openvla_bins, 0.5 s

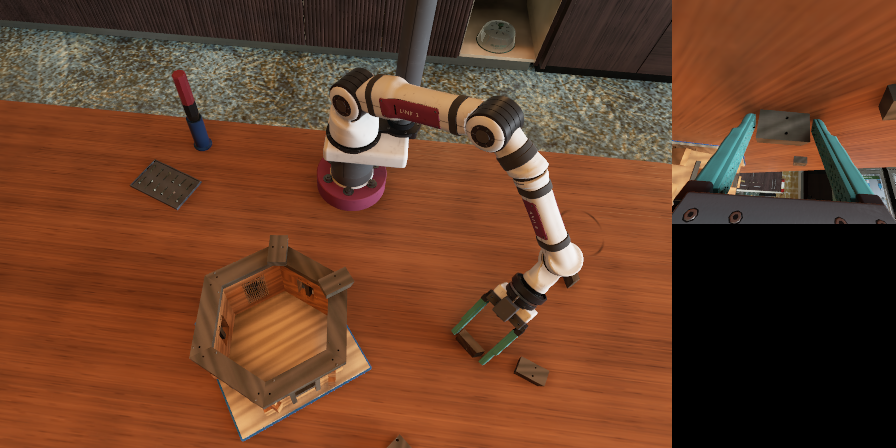R 272 240 934, -52 73 44, 60 68 -42, 65. Camera 936, 0 -53 -85

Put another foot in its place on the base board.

128 123 121 127 132 128 144
